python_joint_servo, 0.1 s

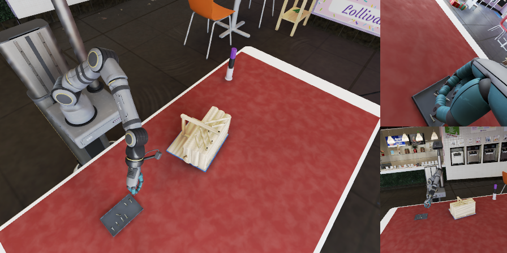R joints -45 47 -54 97 6 35 74, 556 -49 121, 9 6 -99, 36 -93 -2, 0, tips 15 33 90, 16 44 92, 6 37 58. Torso joints 516. Base. Camera 921 -177 946, -41 46 -79, 74 67 1
arm.servo_j([-0.794, 0.812, -0.950, 1.696, 0.098, 0.613, 1.291])
arm.gripper.move(0.000)
arm.move_thumb(0.015, 0.033, 0.090)
arm.move_index(0.016, 0.044, 0.092)
arm.move_middle(0.006, 0.037, 0.058)
torso.move(0.516)
base.move(0.000, 0.000, 0.000)

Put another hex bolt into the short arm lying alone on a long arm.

arm.servo_j([-0.832, 0.762, -0.929, 1.651, 0.039, 0.677, 1.187])
arm.move_thumb(0.015, 0.034, 0.090)
arm.move_index(0.016, 0.043, 0.091)
